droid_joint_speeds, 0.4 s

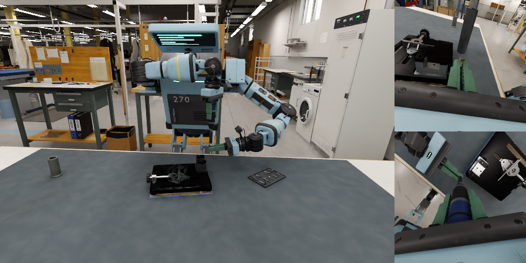R joints 126 -7 -85 81 99 -95 29, 421 125 1022, 0 0 -100, 86 -51 0, 31. L joints 53 58 -55 108 -36 40 -98, 416 128 862, 9 -98 -15, -100 -9 -1, 4. Torso joints 410. Base. Camera 1337 122 1271, -94 -6 -33, -7 100 1

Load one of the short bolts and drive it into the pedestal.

[-0.01, -0.02, -0.01, -0.02, -0.01, 0.01, 0.00, 1.00, 0.00, 0.00, 0.00, 0.00, 0.00, 0.00, 0.00, 1.00, 0.000, 0.000, 0.000, 0.000]
